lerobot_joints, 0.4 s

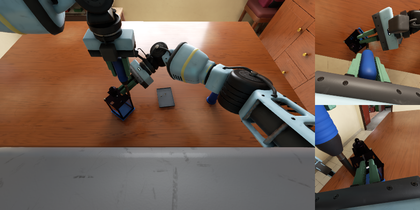R joints 96 0 -83 49 -43 73 -92, 487 143 886, -52 75 -40, 82 57 0, 9. L joints 130 31 -94 105 102 -91 73, 467 115 1007, -1 0 -100, 0 -100 0, 31. Torso joints 408. Base. Head 0 60. Camera 179 0 1297, 50 0 -87, 0 -100 0
{"right_j1.pos": 95.8, "right_j2.pos": 0.5, "right_j3.pos": -83.1, "right_j4.pos": 49.4, "right_j5.pos": -42.5, "right_j6.pos": 73.4, "right_j7.pos": -92.3, "right_grip.pos": 8, "left_j1.pos": 129.9, "left_j2.pos": 31.4, "left_j3.pos": -93.6, "left_j4.pos": 105.4, "left_j5.pos": 102.3, "left_j6.pos": -90.6, "left_j7.pos": 73.4, "left_grip.pos": 28, "t1.pos": 408.0, "forward.pos": 0.0, "left.pos": 0.0, "turn_left.pos": 0.0, "pan.pos": 0.0, "tilt.pos": 60.0}

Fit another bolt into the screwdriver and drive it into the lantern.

{"right_j1.pos": 95.7, "right_j2.pos": 0.5, "right_j3.pos": -83.1, "right_j4.pos": 49.4, "right_j5.pos": -42.5, "right_j6.pos": 73.4, "right_j7.pos": -92.3, "right_grip.pos": 9, "left_j1.pos": 129.6, "left_j2.pos": 31.5, "left_j3.pos": -93.8, "left_j4.pos": 105.6, "left_j5.pos": 101.9, "left_j6.pos": -90.4, "left_j7.pos": 73.5, "left_grip.pos": 0, "t1.pos": 408.1, "forward.pos": 0.0, "left.pos": -0.2, "turn_left.pos": 0.0, "pan.pos": -0.2, "tilt.pos": 59.9}
